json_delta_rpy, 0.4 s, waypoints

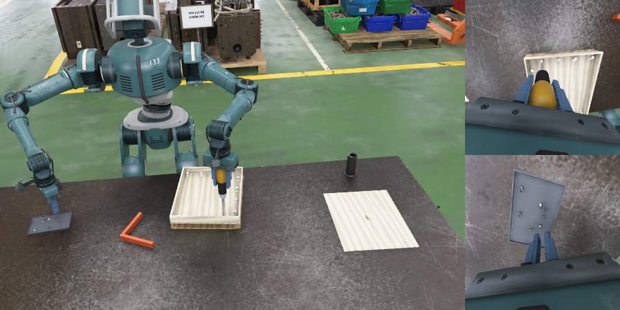R 479 -343 47, 0 0 -100, -82 -57 0, 10. L 584 291 185, 1 -1 -100, -42 -91 1, 36. Base. Camera 1708 281 1035, -84 4 -55, 7 100 -4

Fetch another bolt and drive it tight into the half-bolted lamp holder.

{"right": {"position": {"x": -0.3, "y": -0.1, "z": 0.3}}, "left": {"position": {"x": -0.6, "y": 1.5, "z": -0.4}, "rotation": {"roll": -0.1, "pitch": 0.0, "yaw": 0.4}, "grip": 0.00}, "base": {"forward": 0.0, "left": 0.1, "turn_left": 0.0}}
